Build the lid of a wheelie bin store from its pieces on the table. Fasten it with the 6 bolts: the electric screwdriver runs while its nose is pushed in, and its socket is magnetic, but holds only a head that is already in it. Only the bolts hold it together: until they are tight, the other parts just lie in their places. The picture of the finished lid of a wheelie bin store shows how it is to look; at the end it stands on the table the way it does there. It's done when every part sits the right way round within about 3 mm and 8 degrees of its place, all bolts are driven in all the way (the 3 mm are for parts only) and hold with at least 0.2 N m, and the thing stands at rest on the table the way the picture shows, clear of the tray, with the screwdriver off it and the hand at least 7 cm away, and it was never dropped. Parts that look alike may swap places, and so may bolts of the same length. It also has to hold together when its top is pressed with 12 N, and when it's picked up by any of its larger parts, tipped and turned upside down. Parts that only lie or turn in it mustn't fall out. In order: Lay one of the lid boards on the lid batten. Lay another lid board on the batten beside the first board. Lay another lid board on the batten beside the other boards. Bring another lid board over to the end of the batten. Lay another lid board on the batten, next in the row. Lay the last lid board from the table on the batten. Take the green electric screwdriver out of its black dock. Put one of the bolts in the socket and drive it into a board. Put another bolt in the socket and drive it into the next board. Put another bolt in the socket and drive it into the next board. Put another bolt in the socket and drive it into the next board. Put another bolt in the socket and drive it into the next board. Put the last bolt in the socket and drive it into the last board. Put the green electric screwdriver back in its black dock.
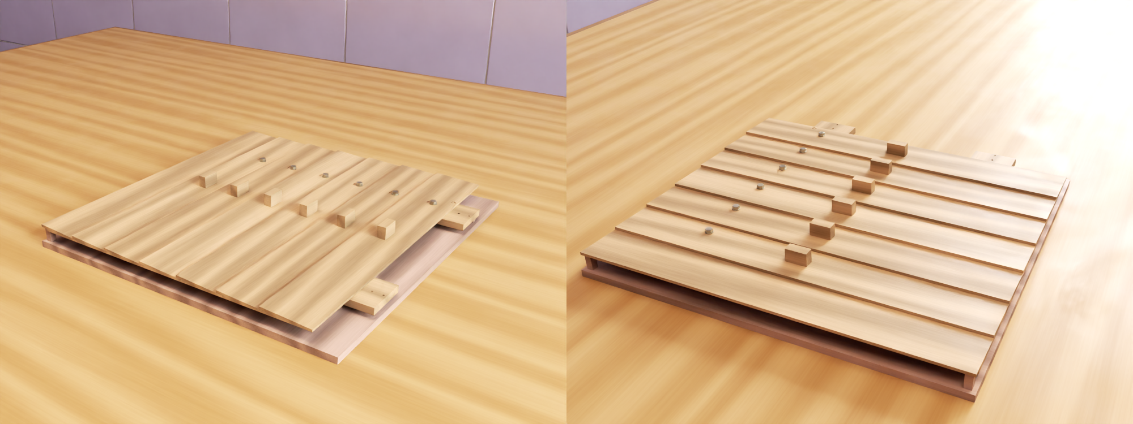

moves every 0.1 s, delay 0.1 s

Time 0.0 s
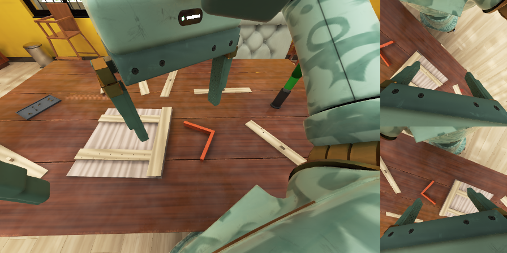C551 R498536277500600496419497441110e546502327 L450538245498600504418501443110e388504216 E466551

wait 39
R501496499 L501496499
R501489498e506485494 L501489498e503488494
R502481497501500500500e511474490 L502481498501500501500e504478489
R502474497501500501500e512469488 L502474497e506471486
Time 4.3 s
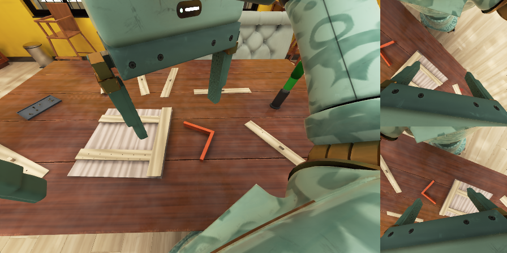C551 R498535278500600496419497441110e547502327 L450537245498600504418501443110e388504216 E466551

R501471498e512468489 L501471498e506469486
R500470500e511465488 L500470500e506467486
R500471501e510466489 L500471500e506468487
R500474501e508469492 L500474500e504471489
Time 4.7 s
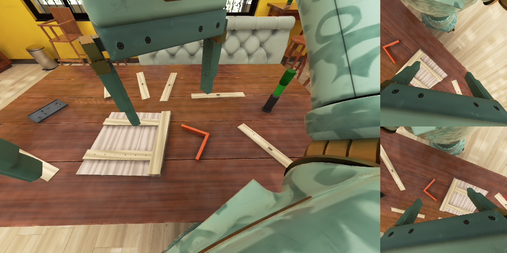C551 R495533282499600496419497441110e549499326 L447536250497600505418500443110e388502215 E466551

R500480501500500500500e505475495 L499480501500500500500e503476492
R499488501e503484498 L499488502
R499496502 L499495502500500499500
hold
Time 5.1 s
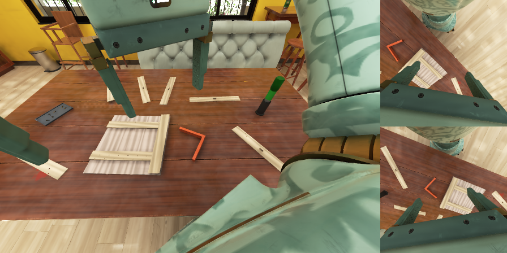C551 R492536287500600496419497441110e548499327 L443538255498600504418500443110e387501215 E466551

L500500500500500500500
R499498499500500500500
hold
hold
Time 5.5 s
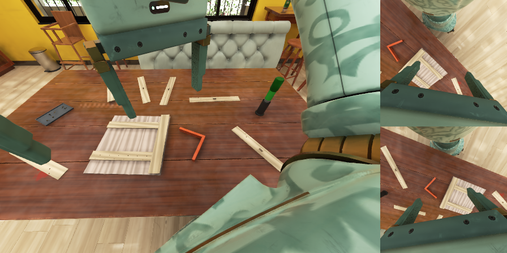C551 R492536287500600496419497441110e548498327 L443538255498600504418501443110e387501215 E466551

R501499500 E507502
L500500500 E530508
E562516
E591524
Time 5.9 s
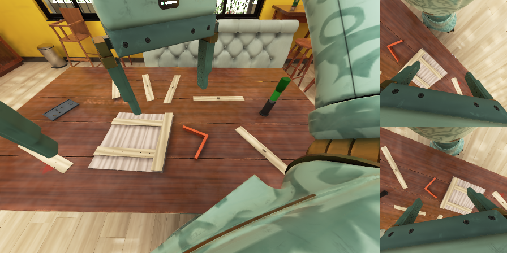C552 R495536288500600496415497447110e555498324 L445538258498600504414501449110e386501222 E470552

E606527
E600526
E575519
hold
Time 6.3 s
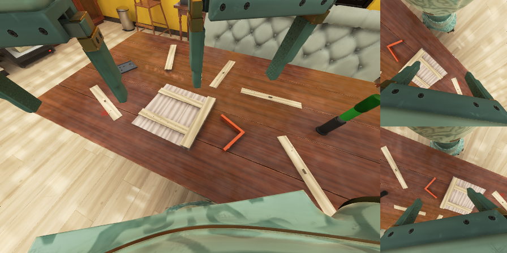C559 R520533286498600496401497486110e589496295 L462536280500600505401501489110e393499271 E494558

hold
hold
hold
hold
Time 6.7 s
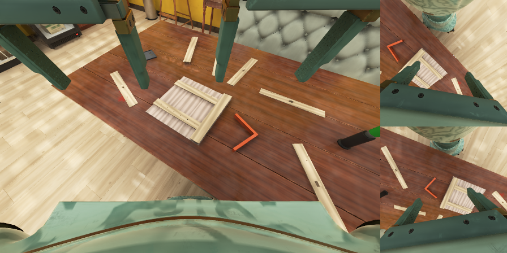C560 R525533284498600497400497496110e595495286 L467535284501600505400501499110e398498282 E500560

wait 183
R501500500500501500460
R505503502500505500460
R510507506501510500460
R518514511502519499464
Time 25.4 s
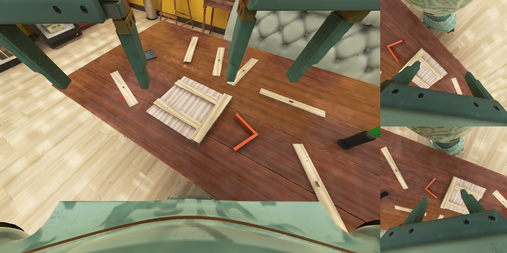C560 R526533284497600497400497499070e596496286 L467535284501600505400501499110e398498282 E500560

R526520516503528499500
R533525521504535499500
R538528525505538499500
R539528525506540500500
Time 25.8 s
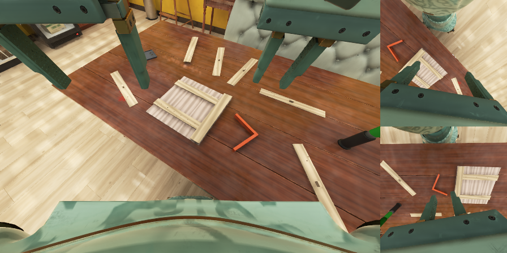C560 R535542292498600502407498537034e605502283 L467535284501600505400501499110e398498282 E500560

R539527524506541501500
R538527524506540501500
R539528525507540501500
R539527525507540502500
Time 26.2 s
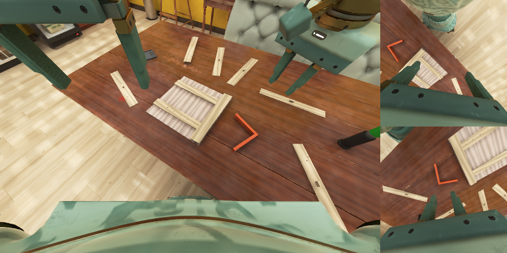C560 R550554304501600510444492583034e617512277 L467535284501600505400501499110e398498282 E500560

R540527525508540502500
R539527525508540503500
R538528525508540504500
R539529525509540504500
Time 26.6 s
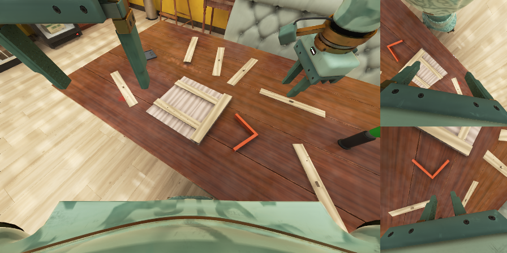C560 R566567317506598518501482598034e625522270 L467535284501600505400501499110e398498282 E500560

R539528524509540504500
R539527524510540505500
R539527525510540506500
R539527525511539507500
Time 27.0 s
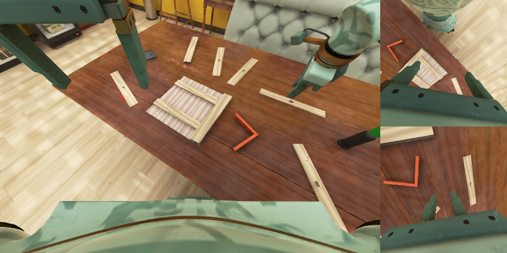C560 R583579330512596525557473577034e630530264 L467535284501600505400501499110e398498282 E500560

R539528525511539507500
R540528525511539508500
R541528526512539509500
R540529526512538509500
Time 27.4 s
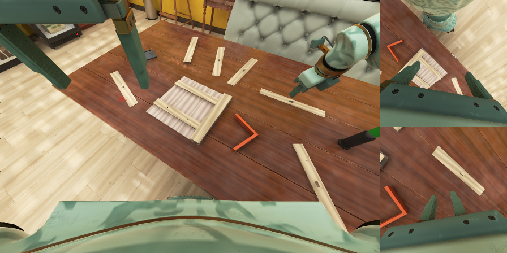C560 R602590342518594530592474528034e631537262 L467535284501600505400501499110e398498282 E500560

R539528526512537509500
R536524524512534509500
R532521521511530508500
R522515514508522506500
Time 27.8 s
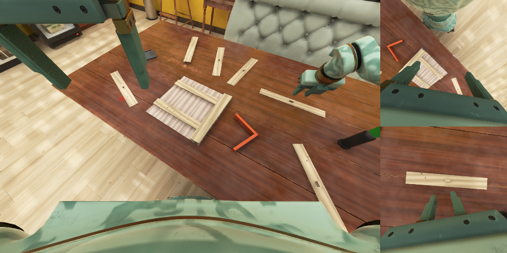C560 R621602353522592533595487472034e630543263 L467535284501600505400501499110e398498282 E500560

R513509509505514504500
R506504505
R502500502502502500500
hold
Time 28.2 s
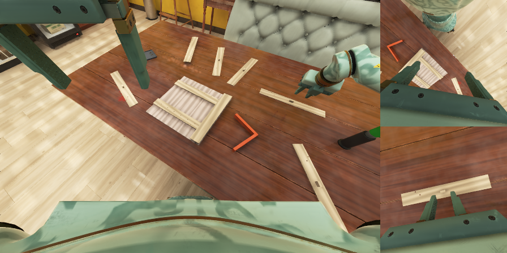C560 R628607357524591535587496450034e629546264 L467535284501600505400501499110e398498282 E500560

hold
hold
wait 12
R500502501
R500507503
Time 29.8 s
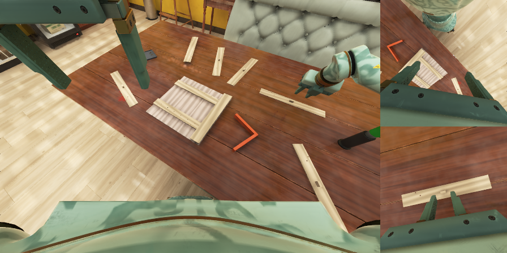C560 R628607357525590535586496450034e629546264 L467535284501600505400501499110e398498282 E500560

R500514506499499500500
R501521508e493506511
R502525508
R501523505500499500500
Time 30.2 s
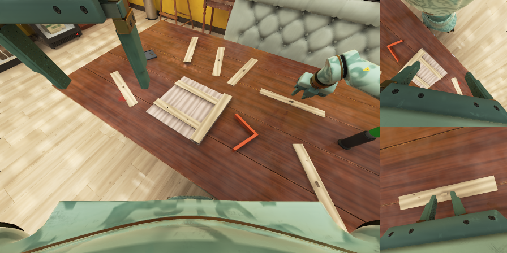C560 R629613359524591535587496450034e627548267 L467535284501600505400501499110e398498282 E500560

R500518501
R500512499
R500507499
hold
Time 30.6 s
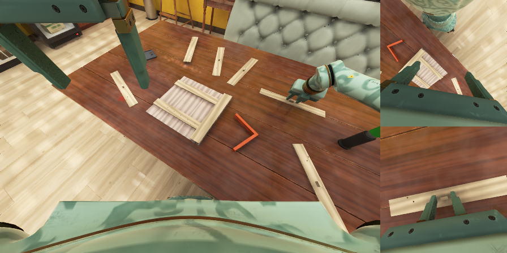C560 R629621361524591535587496451034e625552270 L467535284501600505400501499110e398498282 E500560

hold
R499499500500500500476
hold
R500499500
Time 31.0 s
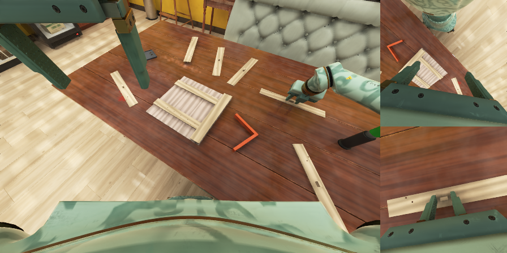C560 R629622361524591535587496451023e625552270 L467535284501600505400501499110e398498282 E500560

hold
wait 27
R500498500
R500496500
R498491499500499500500
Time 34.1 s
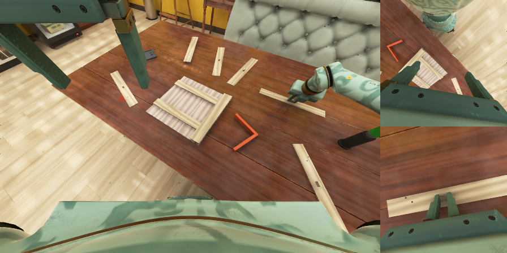C560 R629622361524591535587496451017e625552270 L467535284501600505400501499110e398498282 E500560

R494484499500497500500
R487479498500494500500
R479476497500489500500
R470477495500485500500
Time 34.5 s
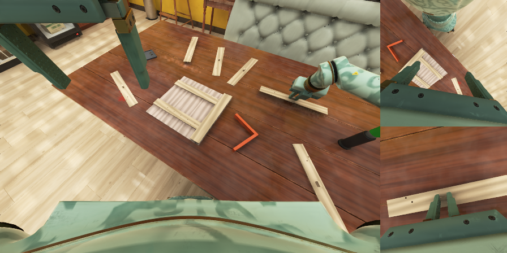C560 R626616361523591536589496455017e626549268 L467535284501600505400501499110e398498282 E500560

R462481493500482500500
R456488492500481500500
R451493492500480501500
R448497491500479501500
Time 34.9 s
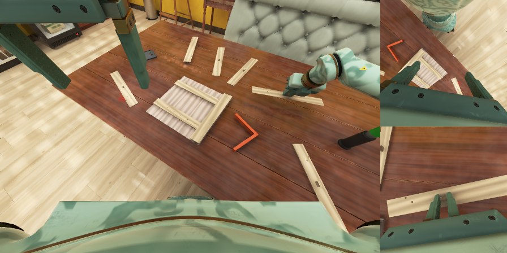C560 R610608358513590541598495479017e628547266 L467535284501600504400501499110e398498282 E500560

R447498490500479500500
R447499490500480500500
R447499491500480501500e493500512
R447500491499480501500
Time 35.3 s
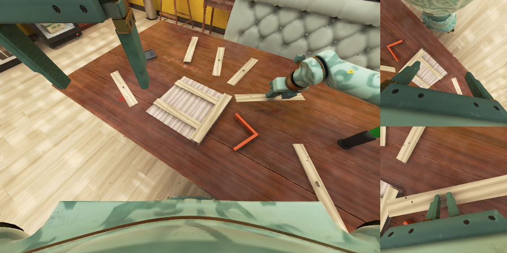C560 R586607354501590543599495509017e627547268 L467535284501600505400501499110e398498282 E500560

R447501492500479501500
R448501492500479500500
R448501491500480500500
R448500491500480501500
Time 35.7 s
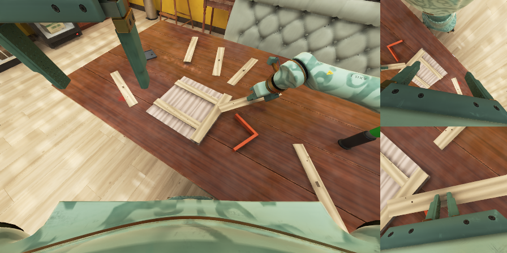C560 R563607350487590541592496539017e622548275 L467535284501600505400501499110e398498282 E500560

R448499490500480501500
R448498490500480500500
R449498490500480500500e477500522
R451501490500481501500
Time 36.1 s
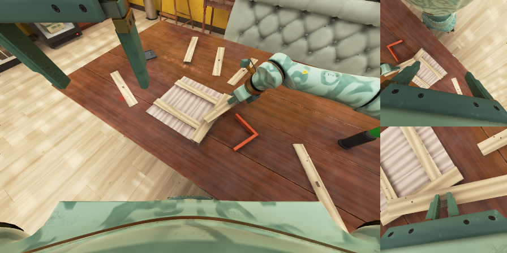C560 R539607346476590535576496564017e614550283 L467535284500600505400501499110e398498282 E500560

R457504491500484501500
R464507493500488500500
R473509495500492500500
R482510496500496500500
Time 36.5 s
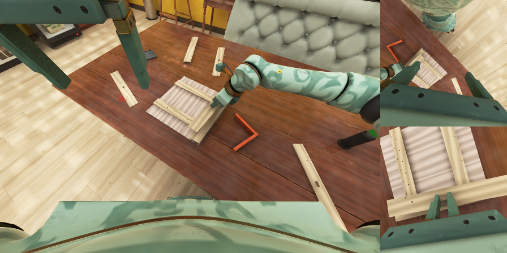C560 R520609341468590528559496581017e604552291 L467535284500600505400501499110e398498282 E500560

R490508497
R495505499
hold
hold
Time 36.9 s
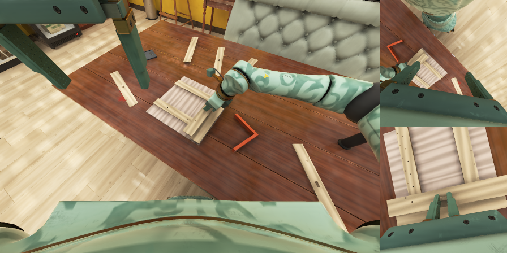C560 R515613340467590527556496583017e600554293 L467535284501600505400501499110e398498282 E500560

hold
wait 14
R500501499501499501500
R498506499502499503500
R497509500502499503500
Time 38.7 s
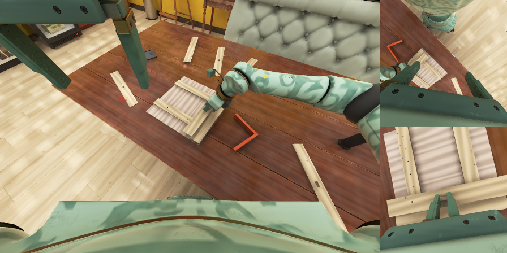C560 R515614340466590527555496583017e600555293 L467535284501600505400501499110e398498282 E500560

R498508500502500502500
R499505500501500501500
R501504500
R502503500
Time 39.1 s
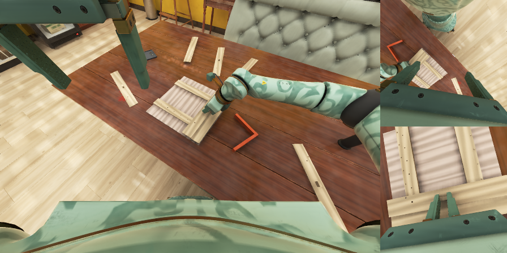C560 R514617340463588529555496583017e600558292 L467535284501600505400501499110e398498282 E500560

R502502500
R502501499
R502501498499500499500
R500501498
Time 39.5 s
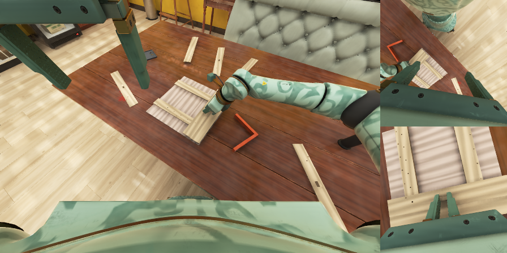C560 R514617340463588529555496583017e601558292 L467535284501600505400501499110e398498282 E500560

R500501497499500499500
R500501498499500499500
R501501499499500498500
R501501500
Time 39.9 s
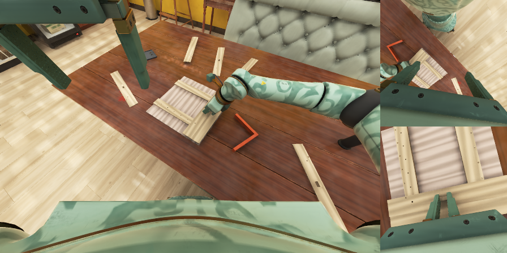C560 R514618340464589528555496583017e600558292 L467535284501600505400501499110e398498282 E500560

R500501500499500499500
R500502500
R500501500500500499500
R500500500
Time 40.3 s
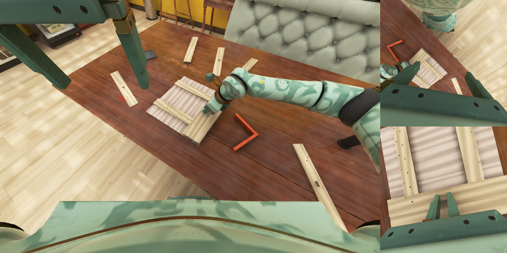C560 R514618340465590527555496584017e599557293 L467535284501600505400501499110e398498282 E500560

hold
hold
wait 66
R500500499500500500517 L498501501500498500460
L494505503500495500460
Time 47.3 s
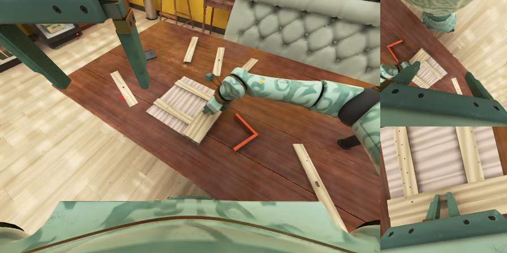C560 R514618340466590527555496584020e599557293 L467535284501600505400501498110e398498282 E500560

R500498500 L488510507500490500460
R500494500 L480517513500483500462
R502489498500499499500 L474523518500477500500
R505484497500498499500 L470527520500473500500
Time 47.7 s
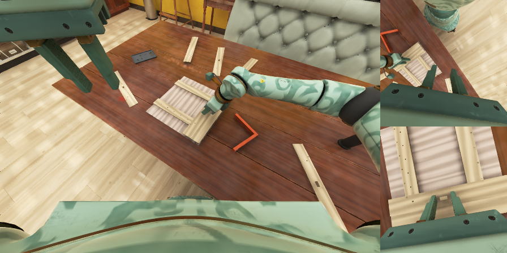C560 R514616340466590527555496584034e599557293 L461541288500600504402501479034e393502281 E500560

R511482496500496498500 L468530521500470500500
R521482493501494496500 L467532522500468501500
R531486491501491495500 L466531523500469501500
R541493489500489494500 L464530523501469500500
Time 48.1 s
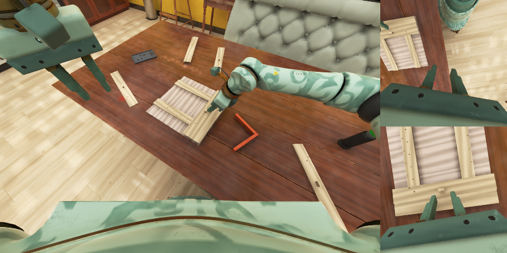C560 R521609338468591526548493587034e604551291 L447554298498600503421500438034e382512275 E500560

R547498487500488493500 L464530524501469500500
R549499486500487492500 L464530524500469501500
R550500486500486492500 L465529524500469501500
R551500485500486493500 L466530524501469501500
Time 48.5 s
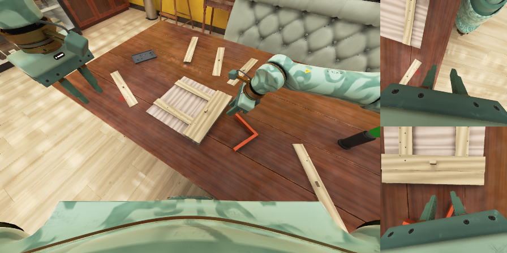C560 R540608332473594521530488594034e616546283 L432568308497600501457500410034e374522268 E500560

R551501484499486493500 L466531524501469501500
R550501484499487493500 L465531523501469500500
R549501485499487493500 L464531524501469500500
R549499485499486493500 L464532524501469501500
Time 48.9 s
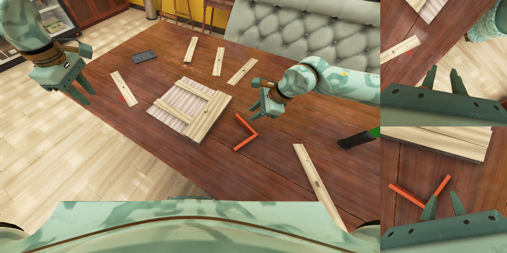C560 R562609325479596516510486599034e626542270 L417581319497600500502500400034e370529264 E500560

R550499485498486493500 L465532524500469501500
R550500484498486493500 L466531523501469500500
R551500484498486493500 L465530523501469500500
R551500484498486494500 L464529524501469501500
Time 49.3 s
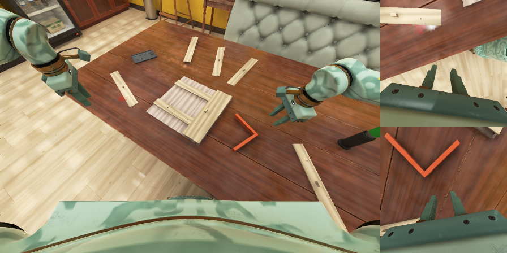C560 R583609318485598510487488598034e633539257 L402595329497600498547500412034e370535264 E500560

R551500485497486494500 L466528524501470501500
R551500485497486494500 L470526522501473501500
R548500486497487494500 L477521518501479500500
R542500489497489495500 L486514512501486500500
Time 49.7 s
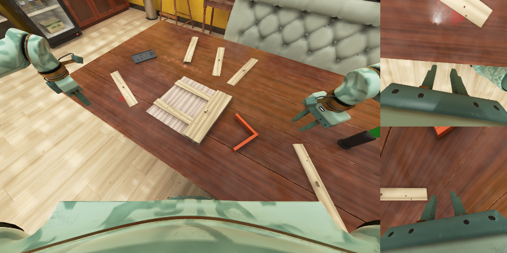C560 R605609311491600504466493594034e637538246 L388607339497600496579500438034e372540268 E500560

R534500492498491496500 L493508507501491500500
R524500494499494497500
R513499497499497498500 L500500501
R505499499
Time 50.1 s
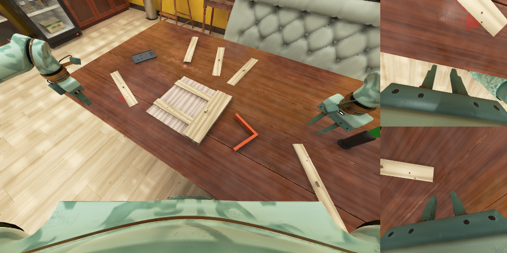C560 R617610308495600501455497589034e638537240 L385610341498600497585500448034e374543270 E500560

hold
R500500500500500500500
R500499499
L500499500
hold
R500500500 B500503495
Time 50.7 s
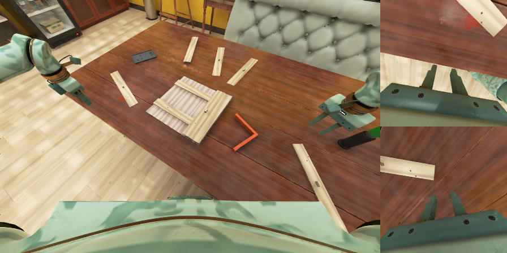C560 R618609308496600501455497589034e638537240 L385610341498600497585500447034e374543270 E500560

B500512483
B501523467
B502533453
B503541441
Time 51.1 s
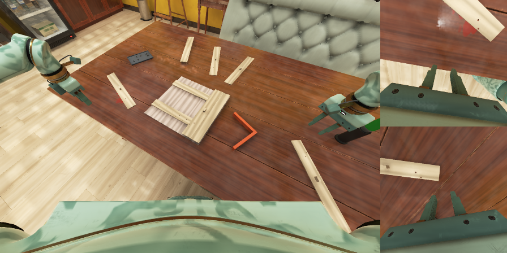C560 R618610308496600501455497589034e637537241 L385610342498600497585500447034e374543270 E500560

B503546434
B504548431
B504546434
B503542440
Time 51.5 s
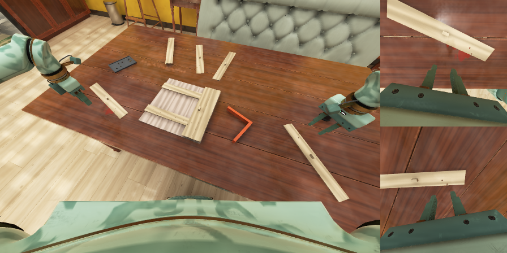C560 R618609308496600501455497589034e638537241 L385610342498600497585500447034e374543270 E500560

B502534451
B501523466
B500512483
hold
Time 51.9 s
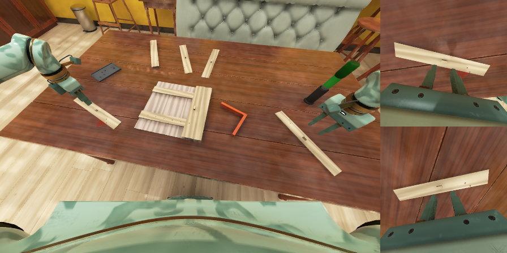C560 R618609308496600501455497589034e638537240 L385610342498600497585500447034e375543270 E500560

hold
hold
hold
hold
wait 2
